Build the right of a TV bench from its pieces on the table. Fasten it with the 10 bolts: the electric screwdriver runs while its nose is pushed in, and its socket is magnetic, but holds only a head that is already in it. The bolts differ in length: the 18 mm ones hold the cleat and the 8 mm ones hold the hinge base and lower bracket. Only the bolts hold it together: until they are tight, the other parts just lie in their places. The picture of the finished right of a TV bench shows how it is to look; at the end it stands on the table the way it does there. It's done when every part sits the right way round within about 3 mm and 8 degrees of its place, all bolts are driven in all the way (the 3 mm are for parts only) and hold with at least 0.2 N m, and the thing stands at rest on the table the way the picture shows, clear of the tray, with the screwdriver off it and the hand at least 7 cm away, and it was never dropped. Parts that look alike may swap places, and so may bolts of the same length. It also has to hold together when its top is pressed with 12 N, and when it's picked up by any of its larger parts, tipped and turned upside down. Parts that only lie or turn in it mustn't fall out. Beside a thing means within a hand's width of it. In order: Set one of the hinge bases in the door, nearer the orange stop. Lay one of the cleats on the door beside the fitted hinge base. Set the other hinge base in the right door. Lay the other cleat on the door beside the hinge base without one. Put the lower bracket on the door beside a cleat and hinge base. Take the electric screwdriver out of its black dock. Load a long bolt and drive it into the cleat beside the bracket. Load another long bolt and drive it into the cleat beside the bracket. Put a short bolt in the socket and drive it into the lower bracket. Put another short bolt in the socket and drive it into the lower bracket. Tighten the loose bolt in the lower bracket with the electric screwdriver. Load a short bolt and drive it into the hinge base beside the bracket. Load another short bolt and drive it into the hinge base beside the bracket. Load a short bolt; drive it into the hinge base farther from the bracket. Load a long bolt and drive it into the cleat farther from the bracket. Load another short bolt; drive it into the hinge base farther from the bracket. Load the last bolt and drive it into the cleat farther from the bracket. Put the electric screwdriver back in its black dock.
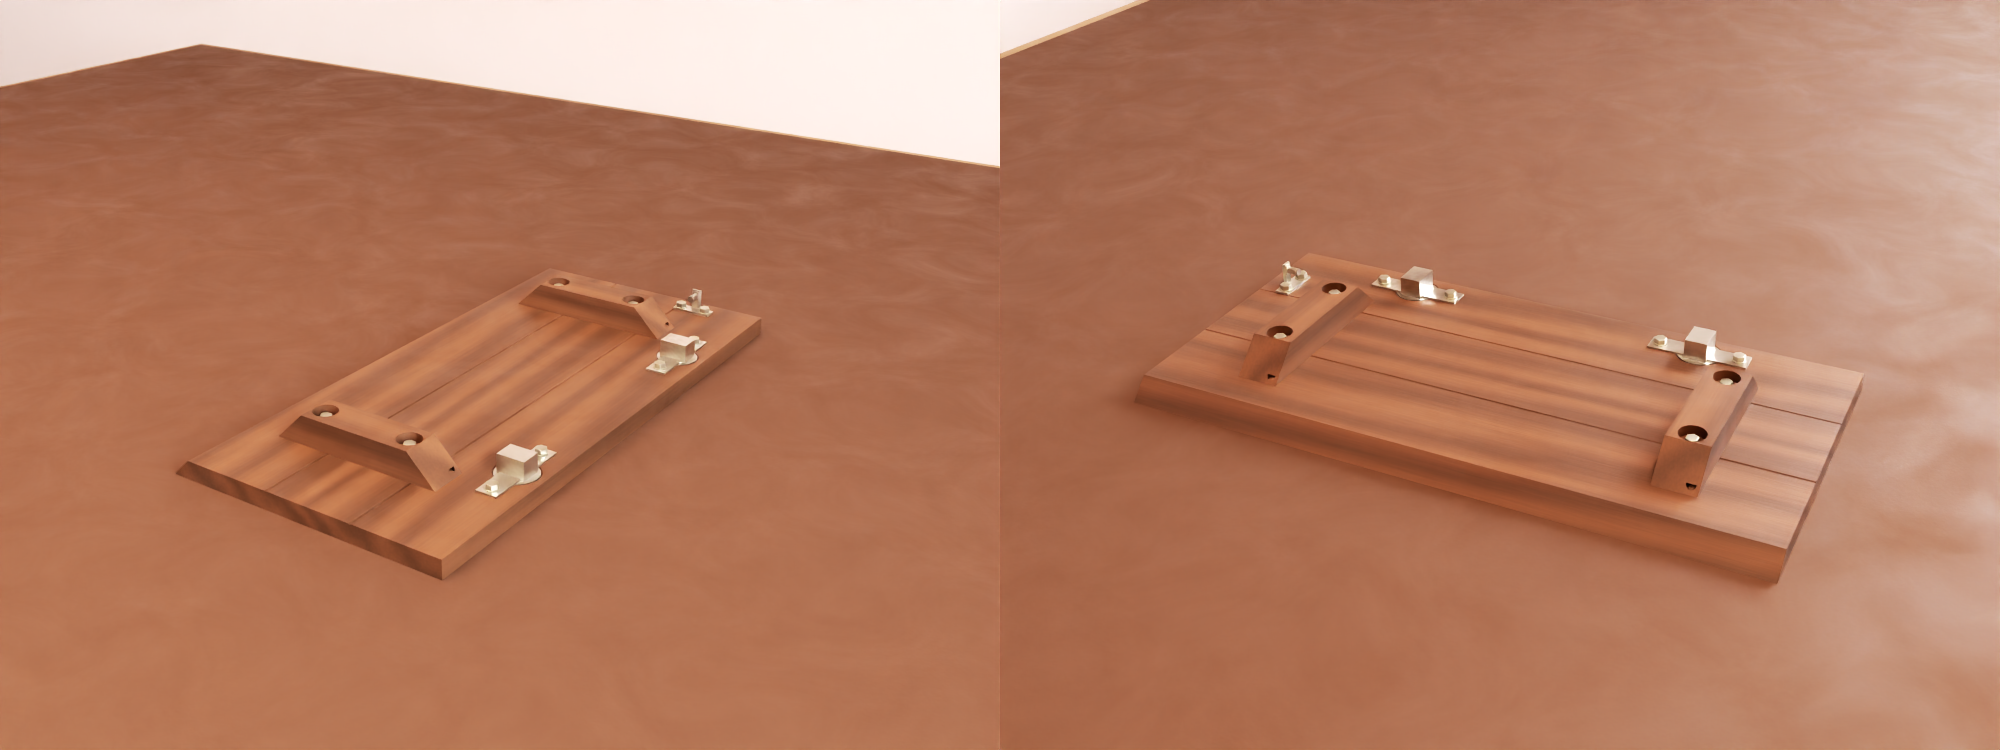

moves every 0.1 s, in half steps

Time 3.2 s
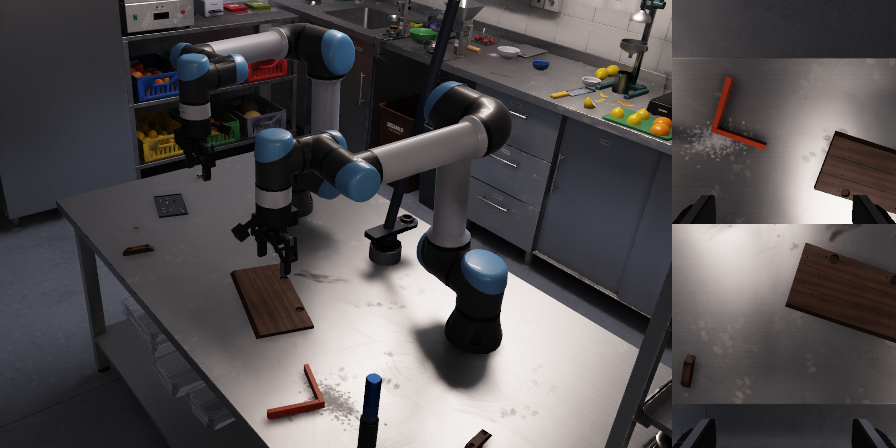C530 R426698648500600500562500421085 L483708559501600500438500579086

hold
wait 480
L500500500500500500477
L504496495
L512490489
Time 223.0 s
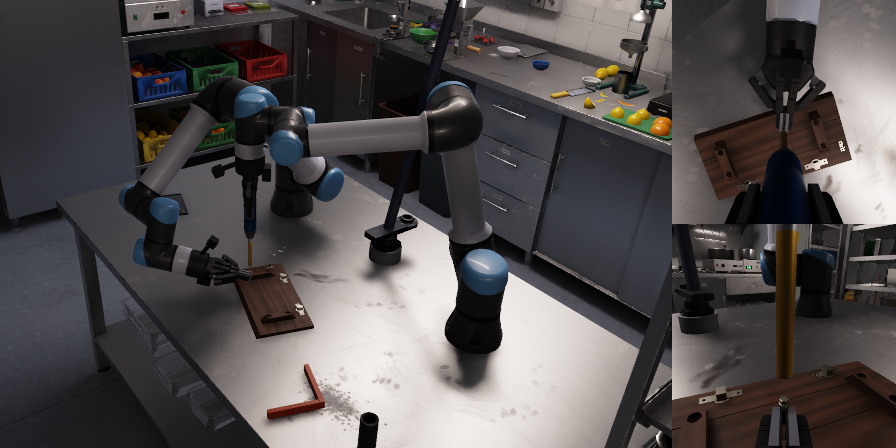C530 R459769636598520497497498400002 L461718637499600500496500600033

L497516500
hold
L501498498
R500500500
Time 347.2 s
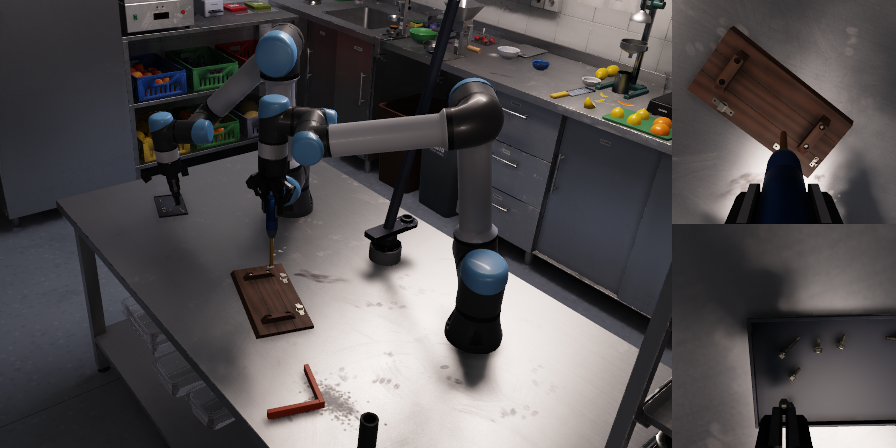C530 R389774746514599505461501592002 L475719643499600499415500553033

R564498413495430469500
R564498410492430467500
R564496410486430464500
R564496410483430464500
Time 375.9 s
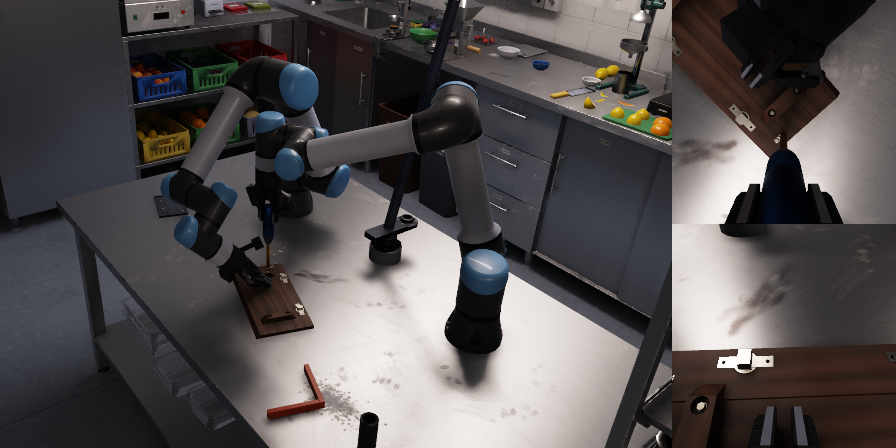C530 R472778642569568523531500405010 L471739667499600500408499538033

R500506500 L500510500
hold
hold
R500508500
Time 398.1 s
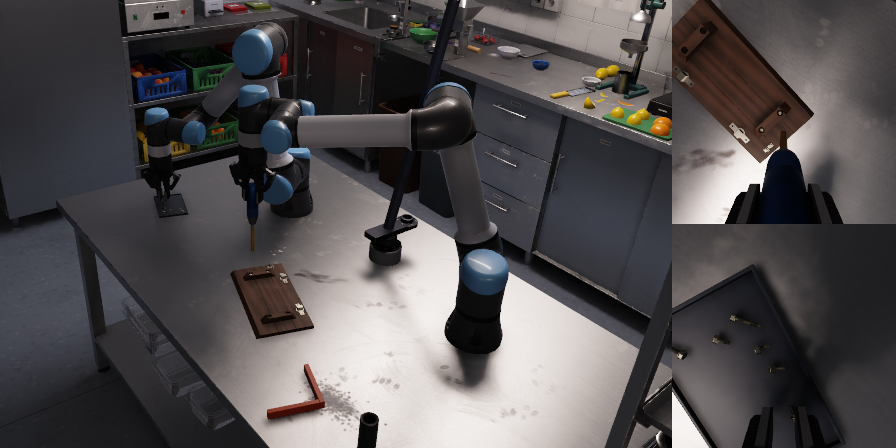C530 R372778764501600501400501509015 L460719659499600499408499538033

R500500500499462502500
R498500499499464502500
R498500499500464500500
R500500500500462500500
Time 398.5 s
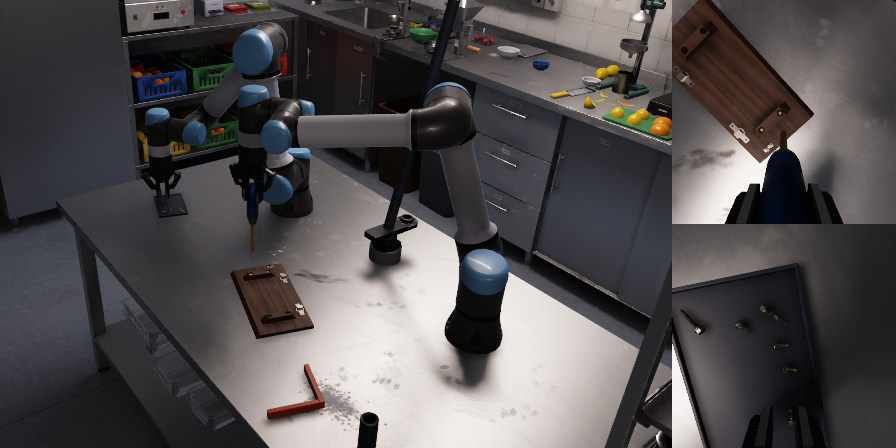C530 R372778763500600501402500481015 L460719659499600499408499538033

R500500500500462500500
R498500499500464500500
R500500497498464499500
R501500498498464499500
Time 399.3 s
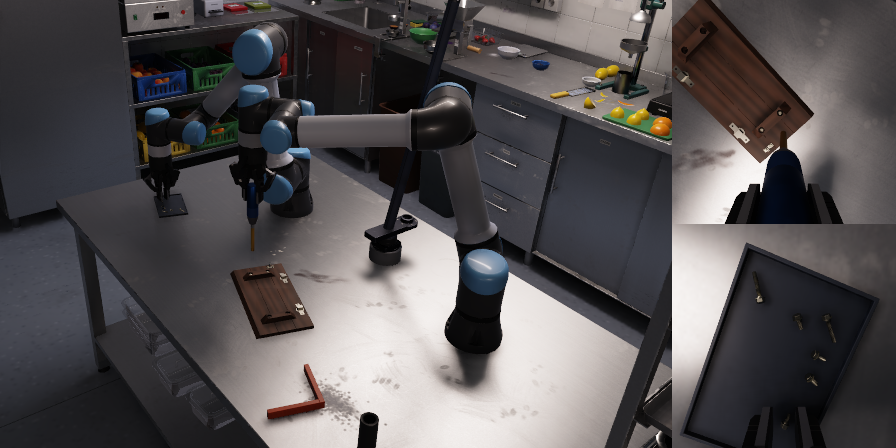C530 R372778763500600500426500433015 L460719659499600499408499538033

R500500500500462500500
R500500500500464500500
R500500500500464500500
R498500499500464500500
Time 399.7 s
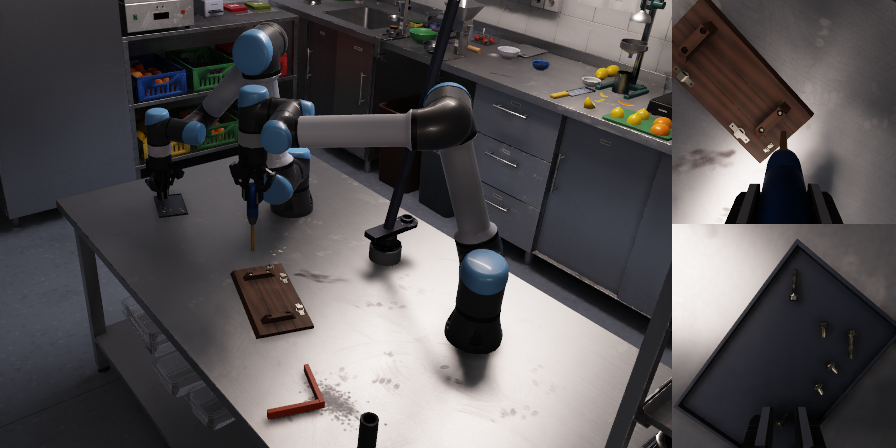C530 R372778763500600500450500413015 L460719659499600499408499538033

R498500499500462500500
R501500498500464500500
R501500498500464500500
R500500500500462500500
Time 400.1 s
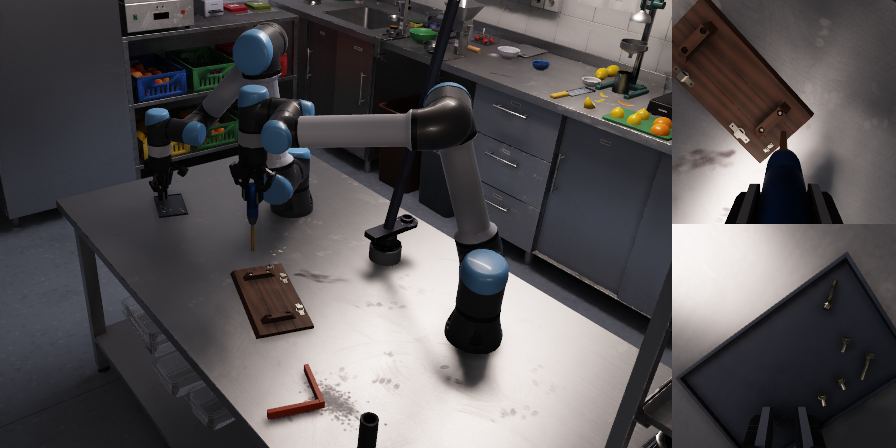C530 R372778763500600500477500403015 L460719659499600499408499538033

R498500499500462500500
R498500499500464500500
R500500500500464500500
R500500500500462500500
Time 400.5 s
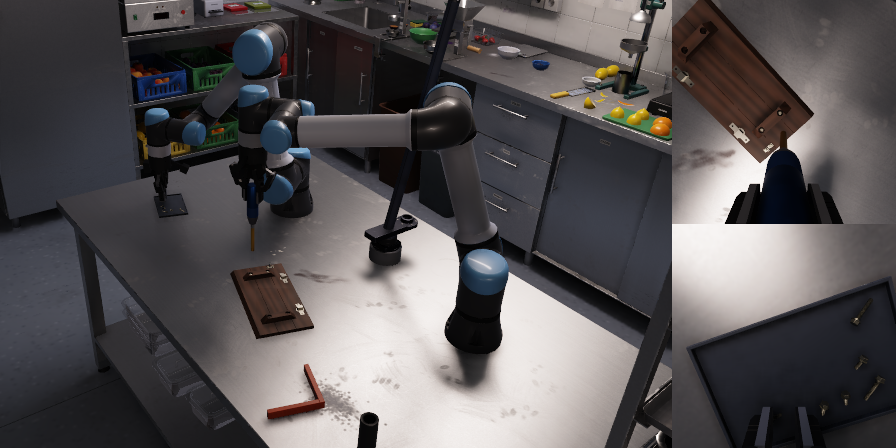C530 R372778763500600500502500400015 L460719659499600499408499538033

R500500500500464500500
R500500500498464499500
R498500499498464499500
R500500497500462500500
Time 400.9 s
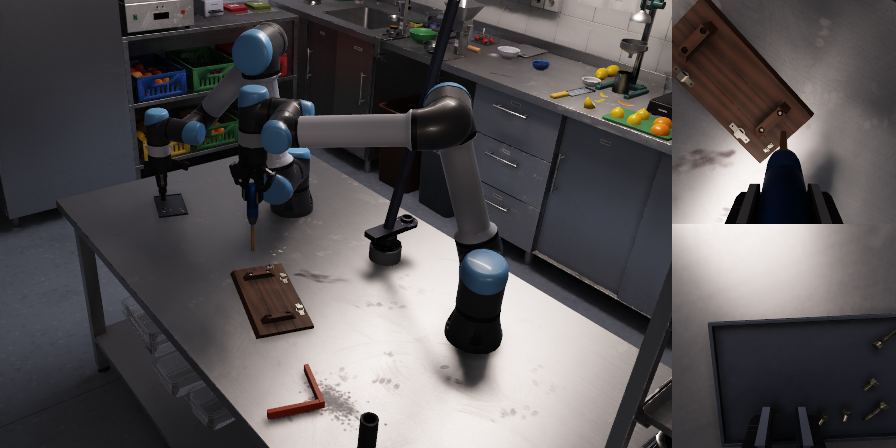C530 R372778762500600499533499406015 L460719659499600499408499538033

R501500498500462500500
R500500500500464500500
R500500500499464502500
R498500499499462502500
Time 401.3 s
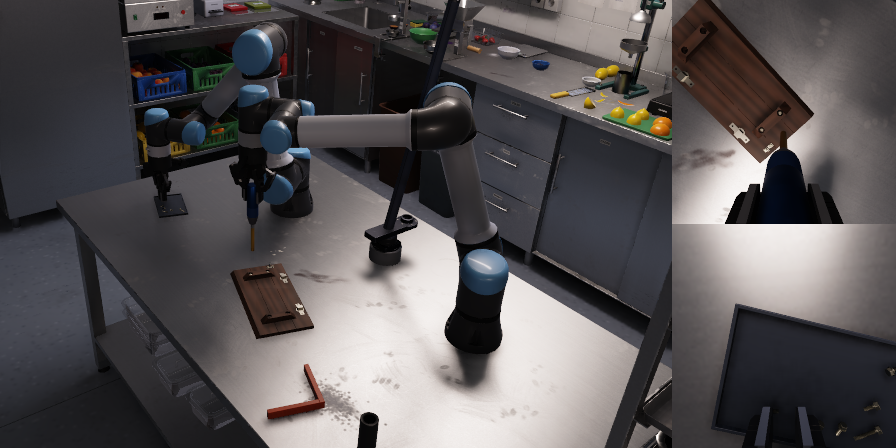C530 R372778762500600499558499419015 L460719659499600499408499538033

R498500499500462500500
R500500500500462500500
R500500500500464500500
R500500500500464500500
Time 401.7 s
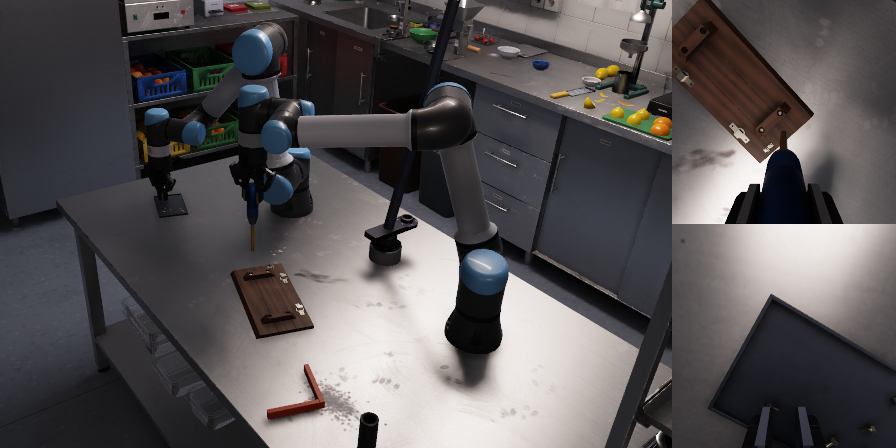C530 R372778762500600499579500439015 L460719659499600499408499538033

R500500497500462500500
R500500497500464500500
R500500500500464500500
R500500500500462500500
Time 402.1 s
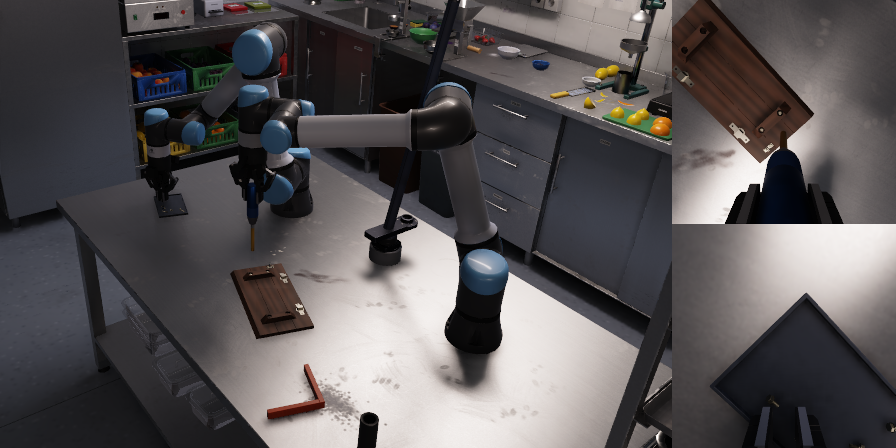C530 R372778762500600499593500463015 L460719659499600499408499538033

R500500500500462500500
R500500500500464500500
R500500500500464500500
R500500497500464500500
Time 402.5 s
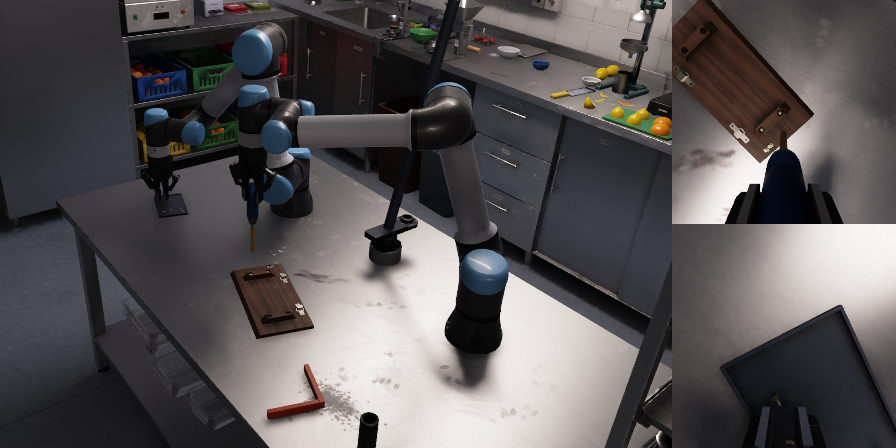C530 R372778762500600499600500491015 L460719659499600499408499538033

R500500497500462500500
R500500500500462500500
R500500500500466500500
R500500500500470500493
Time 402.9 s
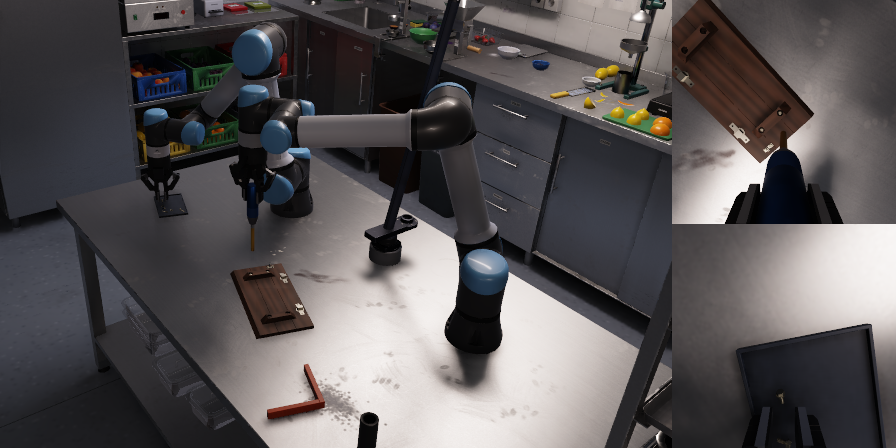C530 R372778761500600499598500519015 L460719659499600499408499538033

R500500500500478500500
R500500500500486500500
R500500500500494500500
hold
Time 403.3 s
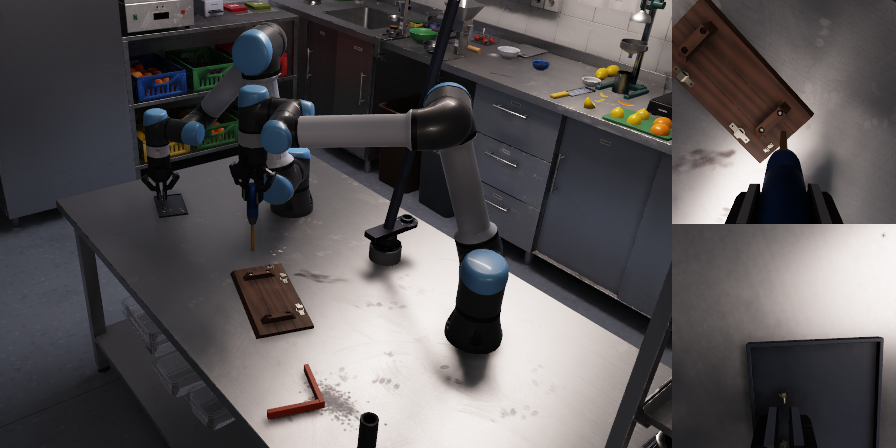C530 R371778761501600500595500530007 L460719659499600499408499538033

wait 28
R499500502
hold
hold
R500502500
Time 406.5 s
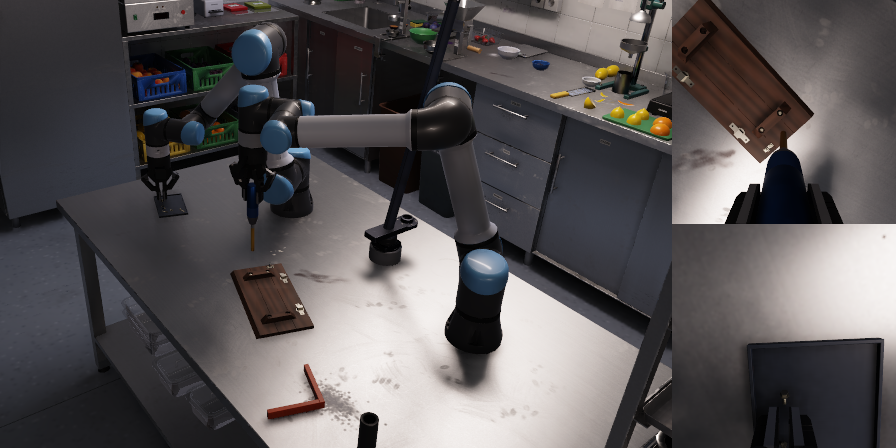C530 R371778762501600500595500530007 L460719659499600499408499538033

R500504500
R500506500
R500506500
R500506500
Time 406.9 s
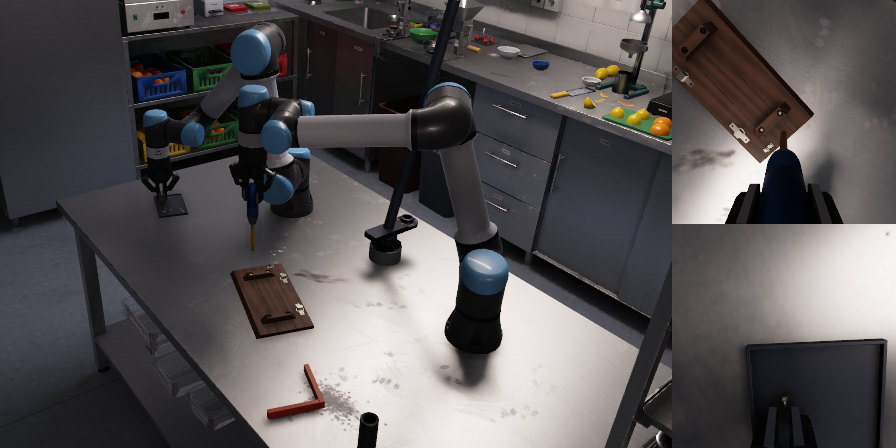C530 R371779762501600499595499530007 L460719659499600499408499538033

R500506500
hold
R500502500
R500502500
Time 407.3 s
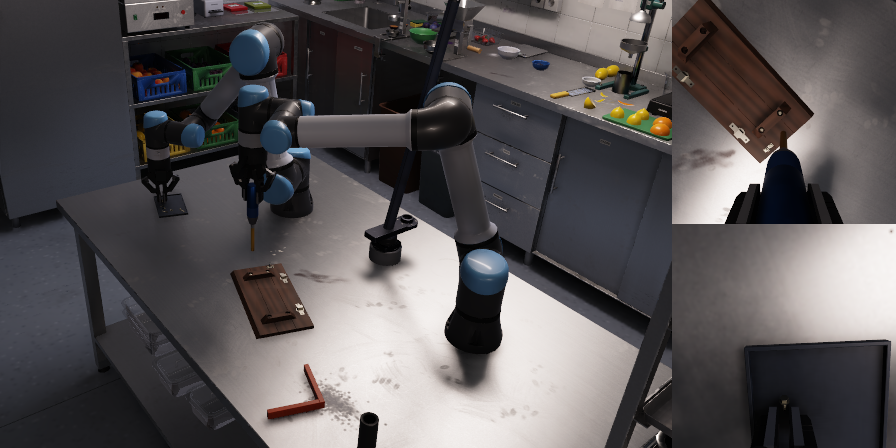C530 R371780762501600500595500530007 L460719659499600499408499538033

R500504500
hold
R500502500
R500502500
R500504500
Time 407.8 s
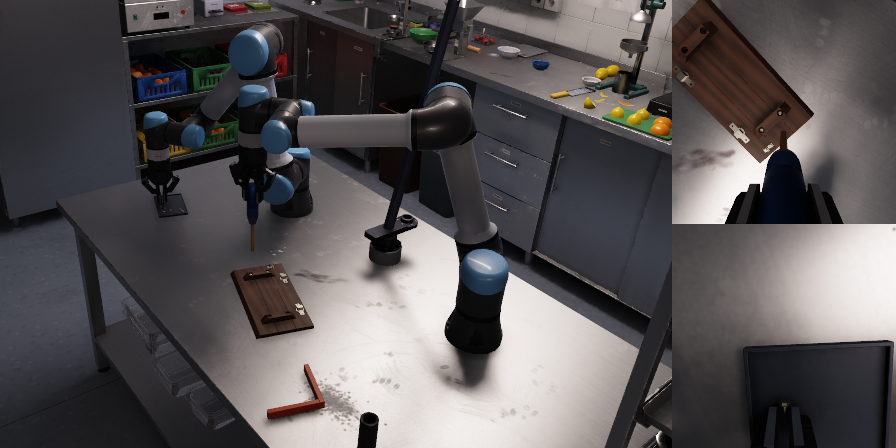C530 R371780762501600500595500530007 L460719659499600499408499538033

R500504500
R500500500
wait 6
R500500500500500500495
hold
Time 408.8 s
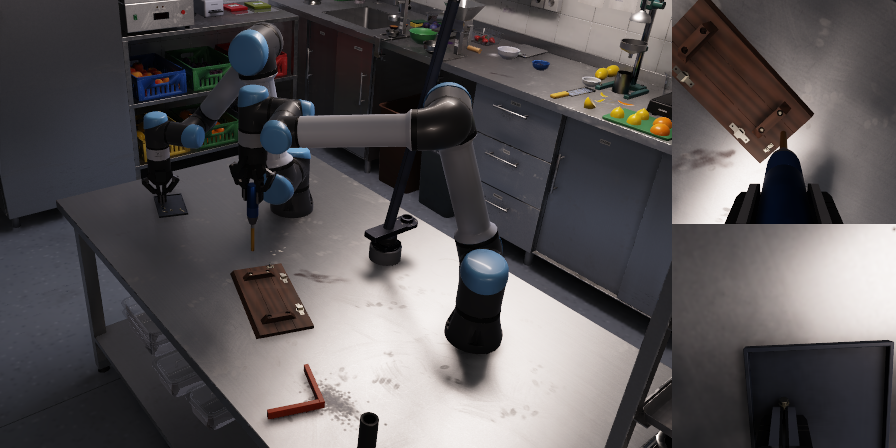C530 R371780762501600500595500530002 L460719659499600499408499538033

hold
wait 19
R500490500 L500498500500508500500
R500476500 L500498500500518500500
R513466485497512495500 L500498500500536500500
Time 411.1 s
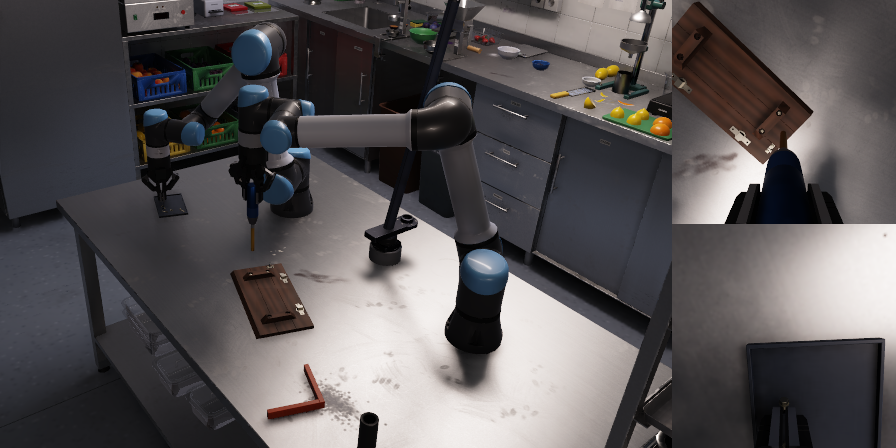C530 R372777761501600499596500529002 L460719659499600499412499547033

R535466462490530487500 L500498500500556500500
R554472441486546480500 L500498500499556502500
R564478426485556474500 L500500500499540502500
R569480417486562467500 L499500502500522500500
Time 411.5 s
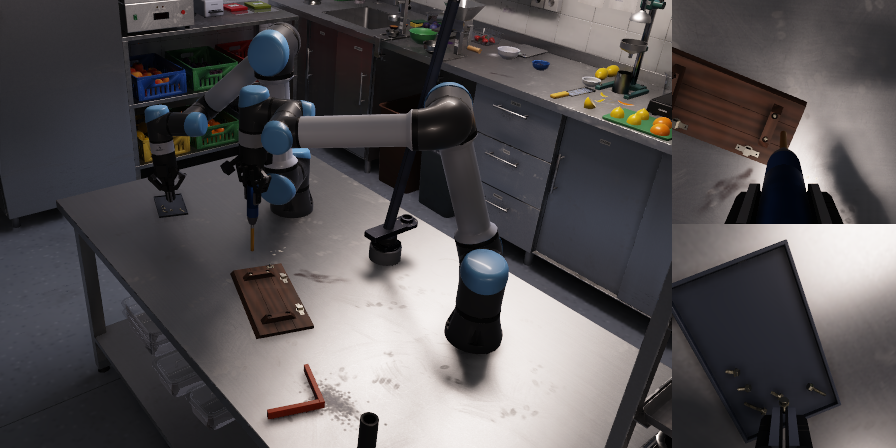C530 R384771748514598488599486494002 L460720659498600500434499575033

R573482415487564463500 L499498502500508500500
R573482415490562460500 L500498500500502500500
R572480416493560459500
R570480415495560456500
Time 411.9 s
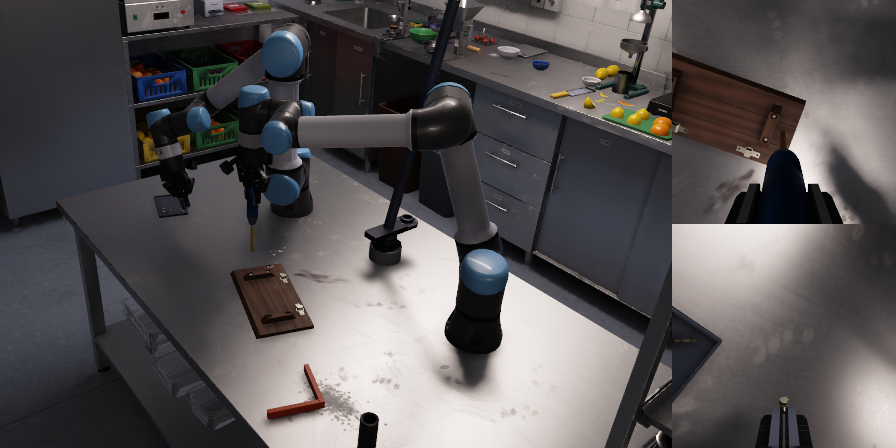C530 R398768732529592474582462457002 L460720659499600500436499576033

R570482415498558453500
R571486414500556450500
R573492415505554449500
R573498415506552447500
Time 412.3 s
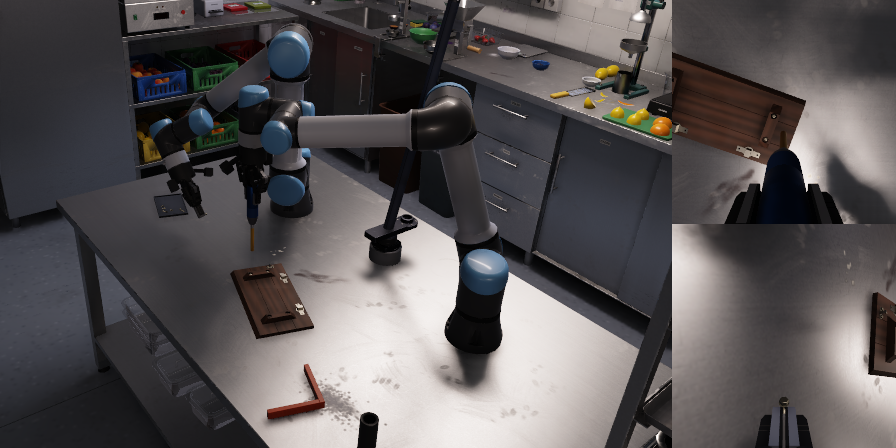C530 R413765714545580460540442429002 L460720659499600500436499576033

R573500415507550446500
R572504416510548443500
R570508415511544441500
R571510414515542439500
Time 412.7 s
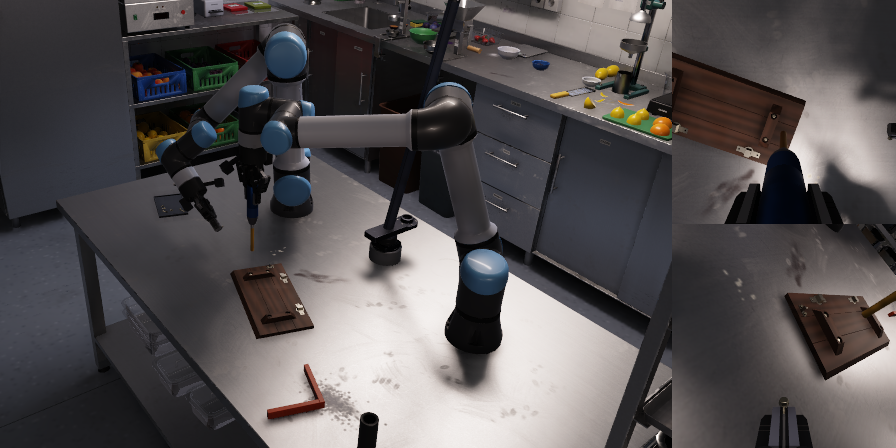C530 R429765695559562448488443419002 L460720659499600500435499576033

R572512416516538438500
R572512416518534436500
R570512418519530438500
R570510418519528438500
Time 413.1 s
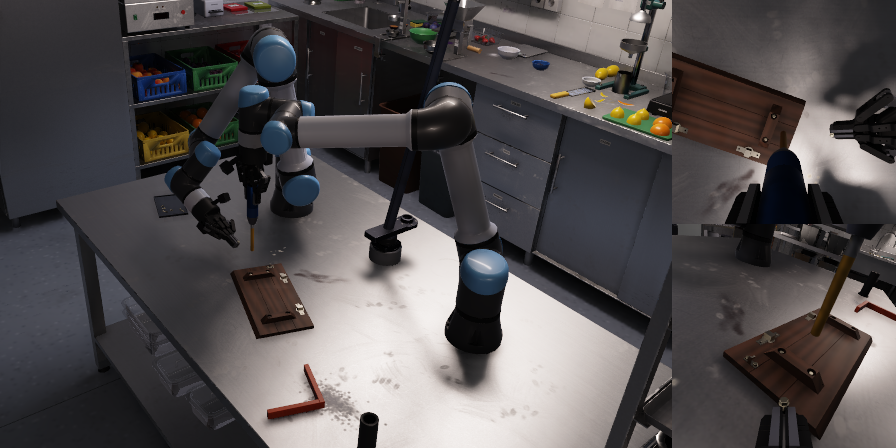C530 R446768675570538439444477421002 L460720659499600500436499576033

R568510421519524440500
R557506436515516455500
R545500454507508477500
R526496475
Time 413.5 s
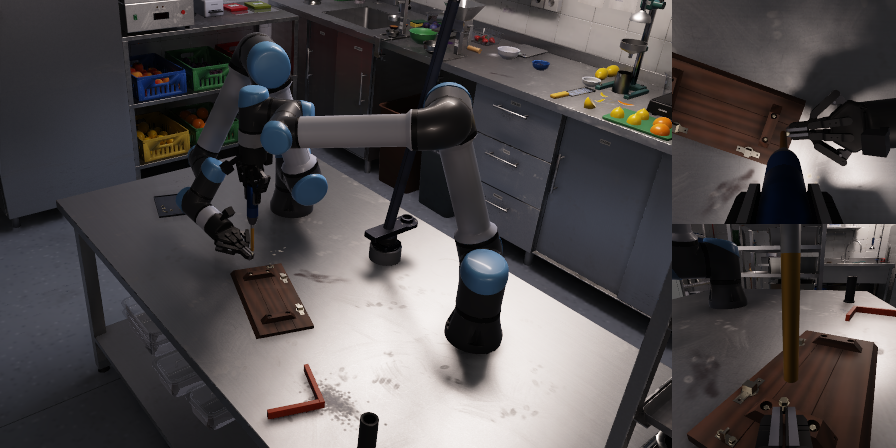C530 R458769663573525436434501425002 L460720659499600500436499576033

R511498491
hold
hold
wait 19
L500498500501500498500
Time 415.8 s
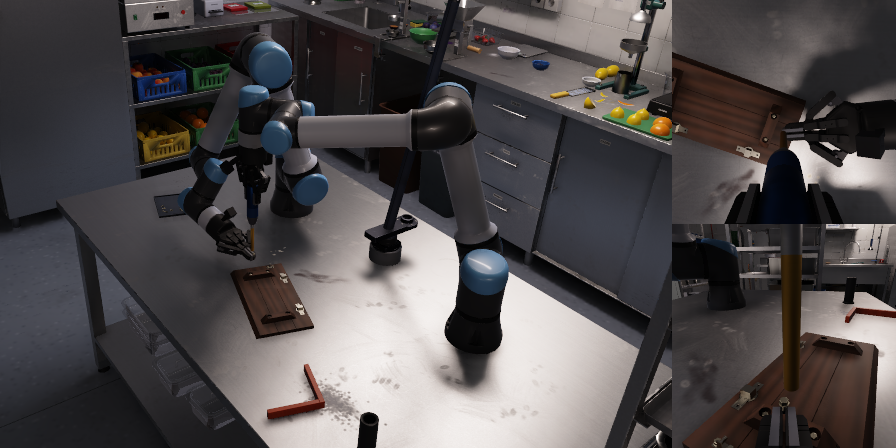C530 R458769662572525435433500426002 L460720659499600500435499576033

L502498501503500497500
L502498501
hold
L500500500
L500502500
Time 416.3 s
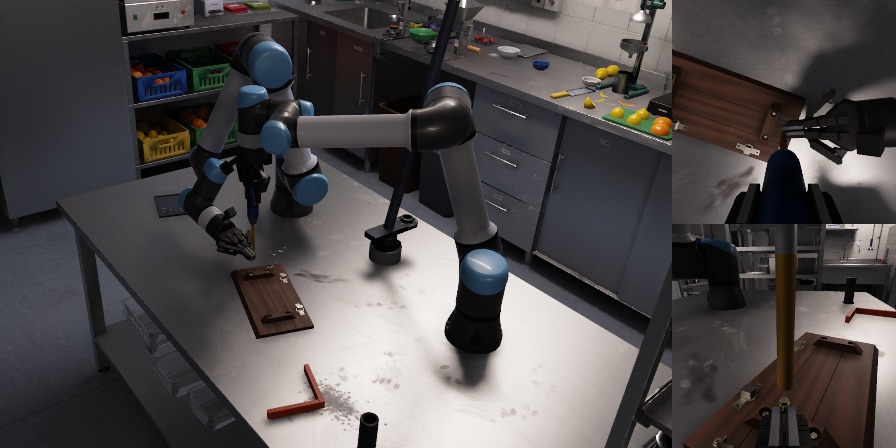C530 R458769662572525435433500426002 L460720660500600501435499576033

L500504500
R500498500 L500504500
L500504500
L500504500
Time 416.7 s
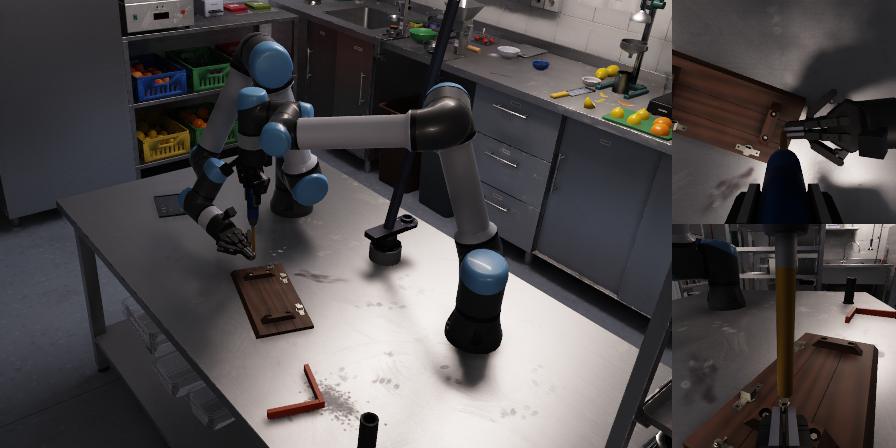C530 R458768662572525435433500426002 L460721660500600501435499576033

L500504500
L500504500
L500504500
L500504500
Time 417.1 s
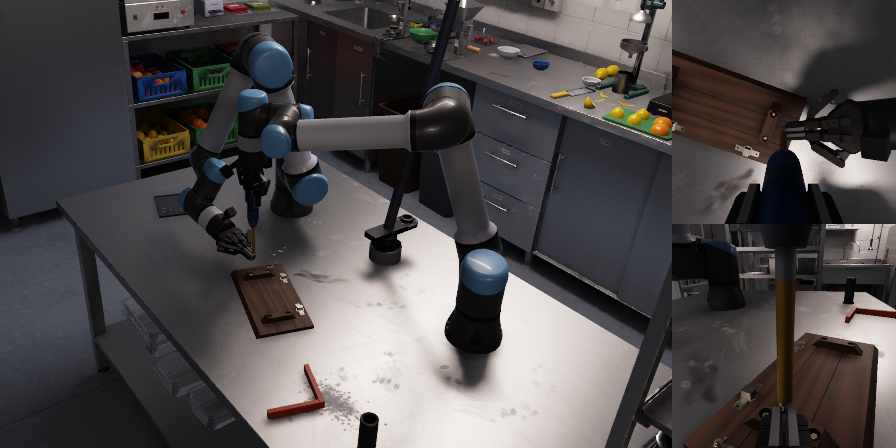C530 R458768662572525435433500426002 L461722660500600501435499576033

hold
hold
L500500500500508500500
L500500500500518500500
L500500500500524500500
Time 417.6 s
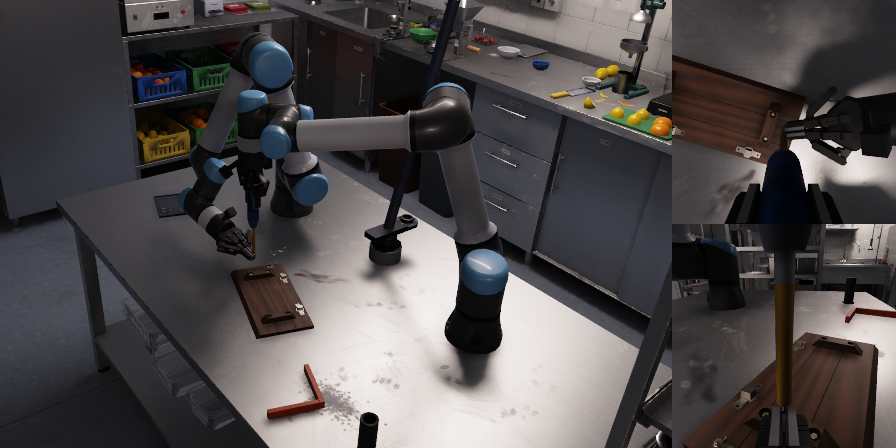C530 R458768662572525435433500426002 L461723660500600501441499580033

L500498500500524500500
L500500500500514500500
hold
hold
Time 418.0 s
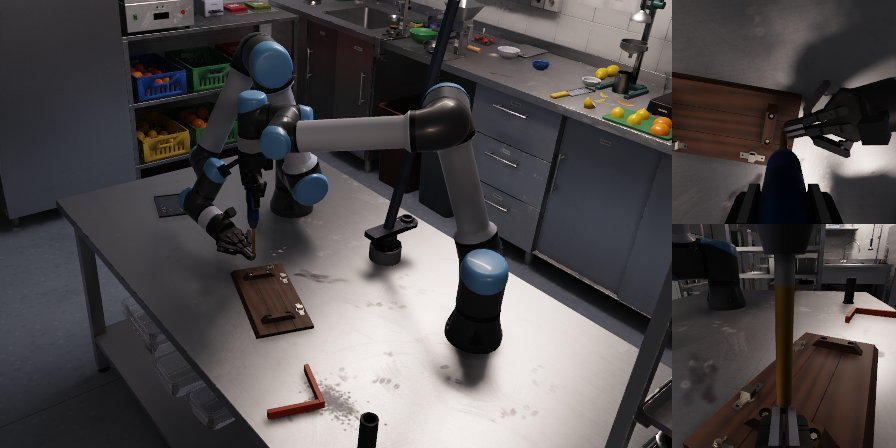C530 R458769662572525435433500426002 L461723660500600501450499586033

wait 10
R500500500500500500514
R500500500500500500504
hold
hold
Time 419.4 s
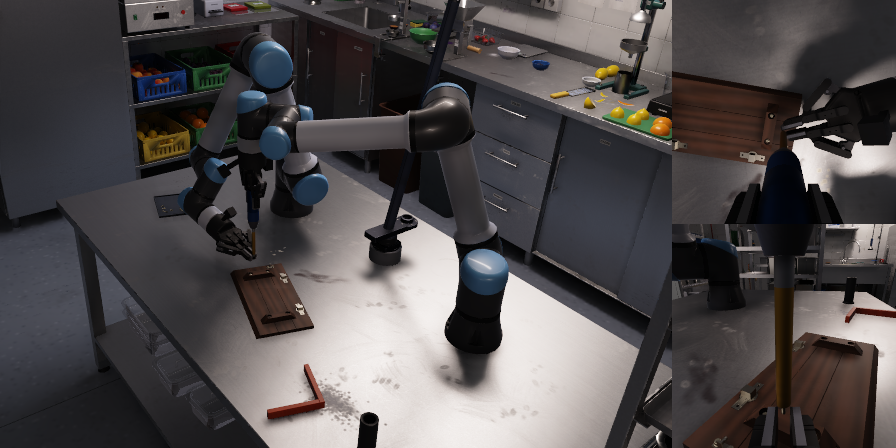C530 R458769662572525435433500426010 L461723660500600501450499586033

hold
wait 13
R495498506 L506500500
R488496511 L511504499
R485500511503500505500 L524508500
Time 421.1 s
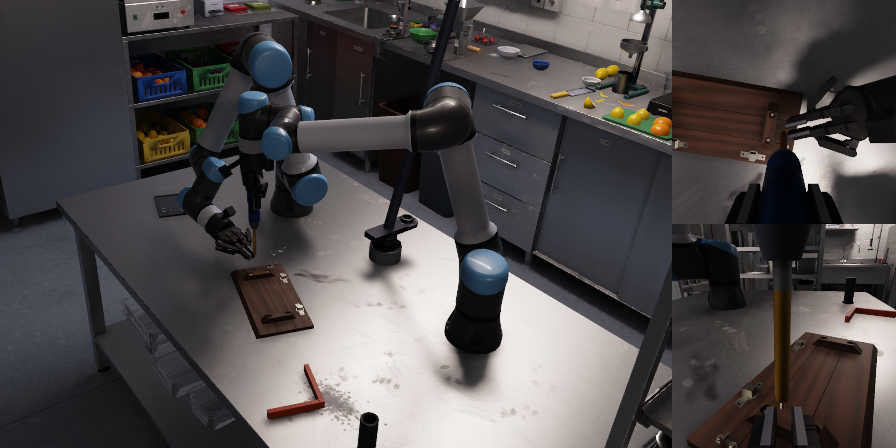C530 R458768663572525435433500426010 L461723659500600501450499586033

R489508509511500512500 L537512500
R497516503517500517500 L544516501
R503522497520500523500 L551520499
R505524494520500523500 L551522499
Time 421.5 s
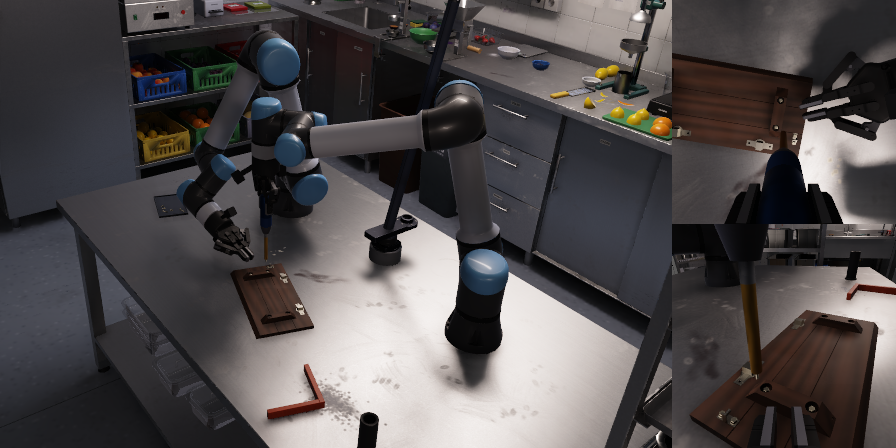C530 R456771664569540439433500425010 L471728659500600501450499586033

R508524494517500520500 L551522499
R507522495511500515500 L541524498
R503518497506502508500 L530526499
R500510500 L518524500
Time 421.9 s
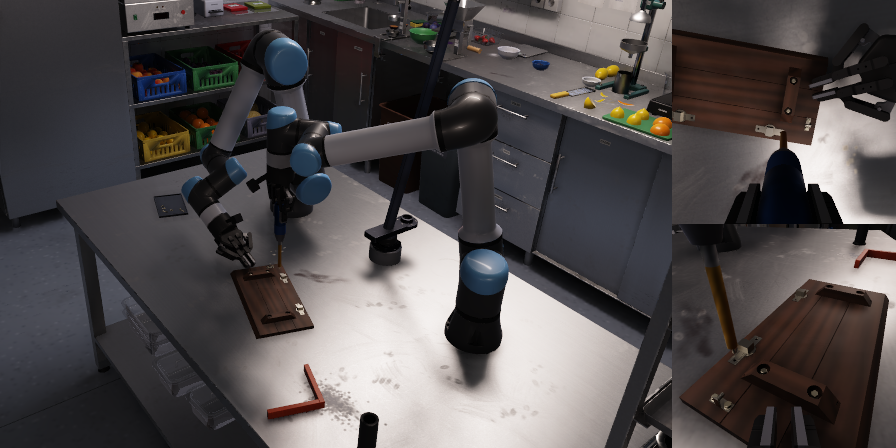C530 R457776663564552443434500425010 L479733659500600501450499586033

R500504500 L507518501
L503510500
L500504500
L500500500499500502500
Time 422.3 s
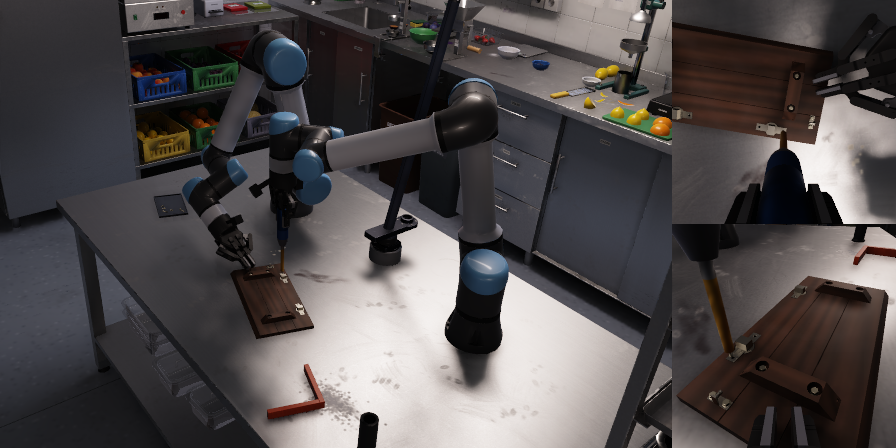C530 R457777663563553443433500426010 L481736659500600501450499586033

L500498500
hold
hold
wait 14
L497500500500500497500
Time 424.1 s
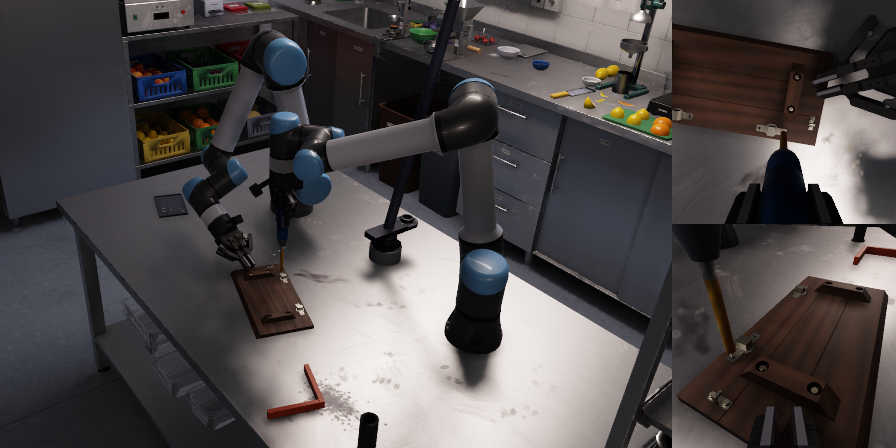C530 R457777663563553443433500426010 L481736659500600501450499586033

hold
hold
L500498500
L500500500
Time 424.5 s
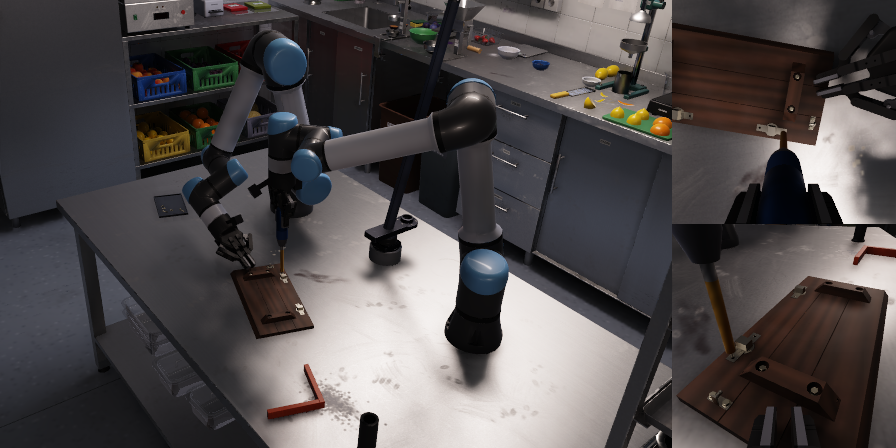C530 R457777663563553443433500426010 L481737659501600500450500586033

L500502500
hold
L500500500
L500500500
L500502500
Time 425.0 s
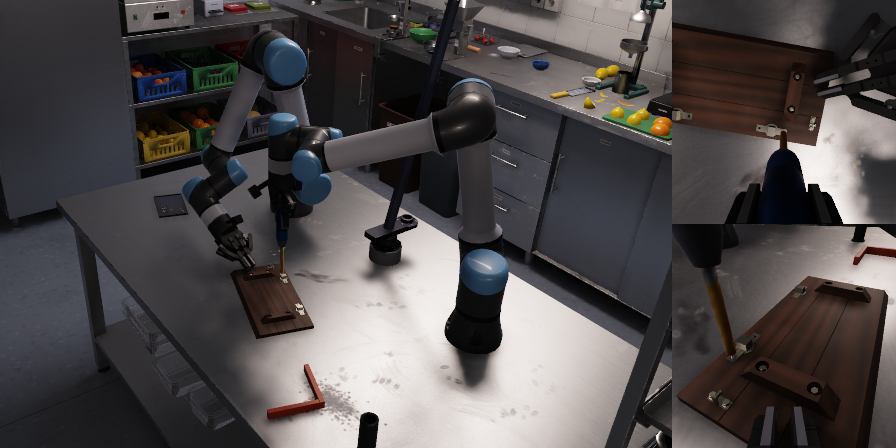C530 R457777663563553443433500426010 L481737659501600500450500586033

L500502500
hold
L500500500
L500502500
